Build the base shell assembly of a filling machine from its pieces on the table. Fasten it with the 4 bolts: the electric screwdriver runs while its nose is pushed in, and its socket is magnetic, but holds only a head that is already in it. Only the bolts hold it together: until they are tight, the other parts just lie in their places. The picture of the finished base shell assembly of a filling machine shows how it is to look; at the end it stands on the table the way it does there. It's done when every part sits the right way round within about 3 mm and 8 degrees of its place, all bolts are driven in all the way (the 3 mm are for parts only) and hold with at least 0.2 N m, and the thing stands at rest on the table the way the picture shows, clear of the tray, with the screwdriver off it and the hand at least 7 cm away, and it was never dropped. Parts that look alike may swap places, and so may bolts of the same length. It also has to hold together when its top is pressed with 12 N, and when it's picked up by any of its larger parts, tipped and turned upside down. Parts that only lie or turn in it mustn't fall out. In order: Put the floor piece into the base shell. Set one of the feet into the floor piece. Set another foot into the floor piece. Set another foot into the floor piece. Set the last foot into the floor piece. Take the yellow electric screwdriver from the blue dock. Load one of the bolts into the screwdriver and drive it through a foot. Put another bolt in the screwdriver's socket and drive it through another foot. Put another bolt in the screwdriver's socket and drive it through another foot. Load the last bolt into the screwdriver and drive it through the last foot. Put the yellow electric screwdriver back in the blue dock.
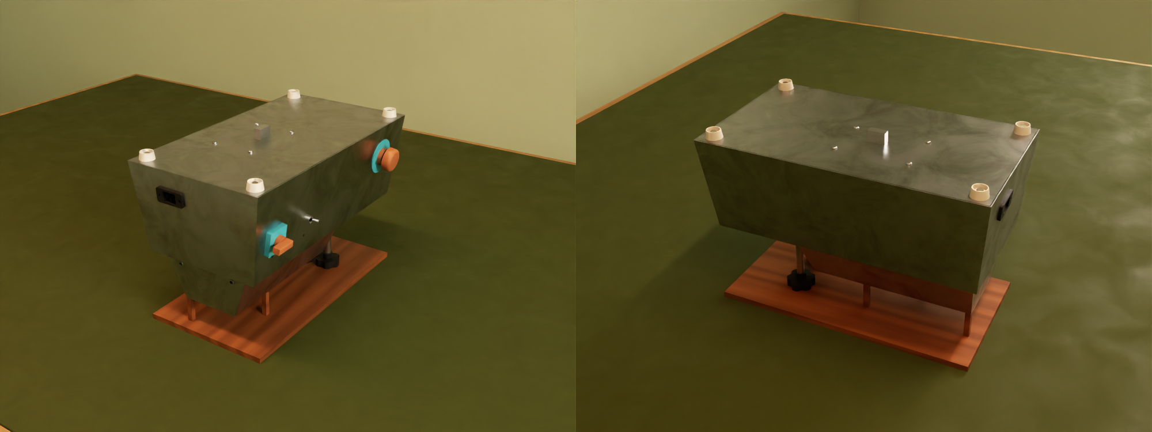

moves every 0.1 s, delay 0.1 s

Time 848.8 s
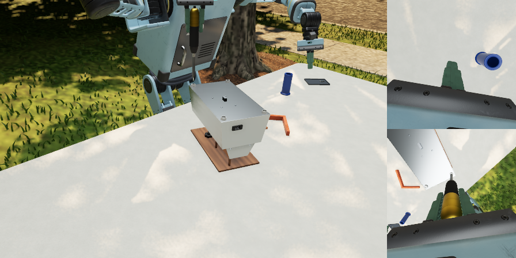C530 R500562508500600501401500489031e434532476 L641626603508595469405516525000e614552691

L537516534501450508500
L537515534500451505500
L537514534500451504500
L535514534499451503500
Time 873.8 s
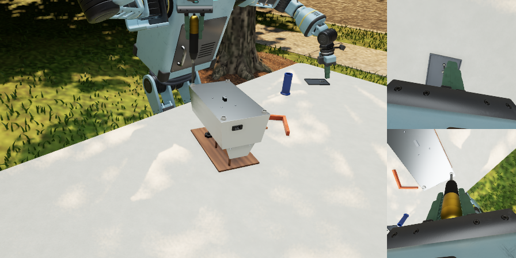C530 R499569509500600501401500489031e433536476 L678650638522597500500499400000e616562686

R500499500
hold
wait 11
R500498500
R501497500
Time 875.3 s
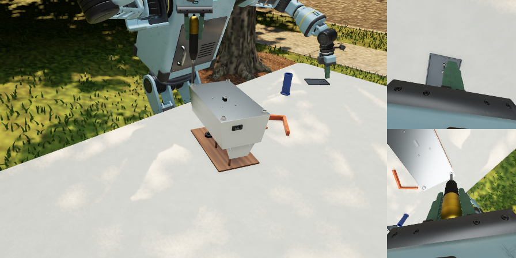C530 R499568509500600501401500489031e433536476 L678650638523597500500499400000e616562686

hold
R501500500
hold
R500501500
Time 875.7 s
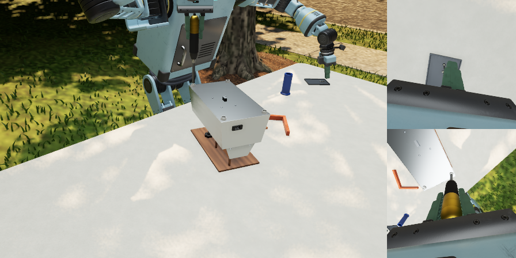C530 R500568509500600501401500489031e433536476 L678650638522597500500499400000e616562686

R500501500
R500501500
R500499500
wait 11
R500498500
hold
